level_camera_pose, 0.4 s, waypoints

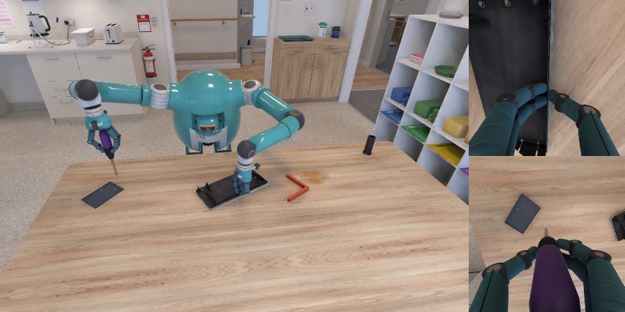R -488 565 910, 6 100 -1, 99 -6 13, 24, tips 0 -20 144, 12 22 146, -12 20 146. L 29 794 928, -8 99 11, 52 14 -84, 0, tips 0 9 145, 12 -8 146, -12 -7 146. Base. Camera 1586, 0 55 84, 100 0 0
R378641478506600499599494513024t500500500i500500500m500500500 L507698482492599511552514416000t500500500i500500500m500500500 B500500500

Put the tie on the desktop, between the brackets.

R378641478506600499599494513009t500526488i500476491m500479491 L507698482492599511552514416008t500503500i500495500m500495500
